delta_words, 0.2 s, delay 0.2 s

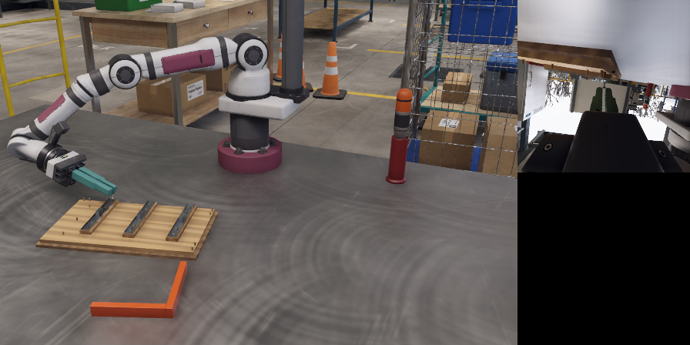R -329 507 1041, 87 28 -41, 40 8 91, 5. Camera 1318, 0 41 91, 100 1 0

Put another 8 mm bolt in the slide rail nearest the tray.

R left 1 down 4 tipleft 1 close 1
